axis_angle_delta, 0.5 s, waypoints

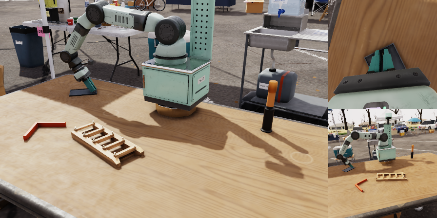R 29 -515 20, -22 45 -86, 89 45 0, 12. Camera 1232 675 616, -78 -47 -40, -52 86 0

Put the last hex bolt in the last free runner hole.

position: 0.0 0.0 0.5; rotation: 0.00 0.00 1.00 0.8; gripper: 0.7
